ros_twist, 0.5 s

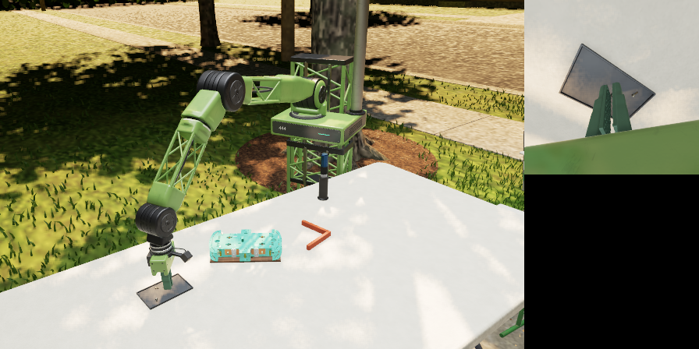R 1086 12 781, 0 4 -100, 88 48 2, 6. Base. Camera 1859 820 1641, -78 -47 -41, -50 86 -2

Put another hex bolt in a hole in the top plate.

twist: {linear: {x: -0.184, y: 0.039, z: 0.067}, angular: {x: 0.66, y: 0.15, z: -0.26}}
gripper: {position: 0.000}
cmd_vel: {linear: {x: 0.000, y: 0.000}, angular: {z: 0.000}}
